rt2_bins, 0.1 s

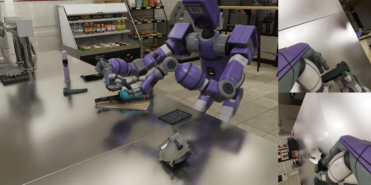R 660 -159 198, -7 98 16, 67 17 -73, 3, tips 16 34 124, 16 60 125, 7 45 63, -10 43 56. L 633 -140 170, 22 -93 -29, -71 -35 61, 32, tips 15 -23 124, 24 -70 126, 7 -70 125, -10 -40 66. Base. Camera 1498 651 572, -72 -61 -34, -64 77 -2

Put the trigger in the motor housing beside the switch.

0 128 128 128 128 128 128 255 128 128 128 128 128 128 128 128 128 128 128 128 128 128 128 128 128 128 171 128 128 128 128 128 128 128 128 128 128 128 128 128 128 128
